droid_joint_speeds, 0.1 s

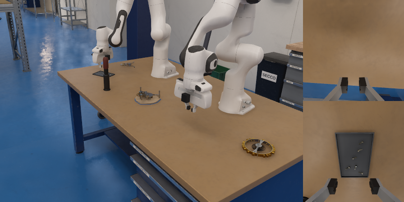R joints -52 13 18 149 -12 19 -138, 429 -585 81, 0 0 -100, -91 -42 0, 60. L joints -26 0 11 150 0 30 -9, 481 469 151, 0 0 -100, -10 100 0, 20. Camera 1313 1357 713, -52 -75 -40, -83 56 2

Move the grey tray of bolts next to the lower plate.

[0.01, 0.12, -0.01, -0.08, -0.03, 0.04, 0.02, 0.19, 0.00, 0.00, 0.00, 0.00, 0.00, 0.00, 0.00, 0.75]
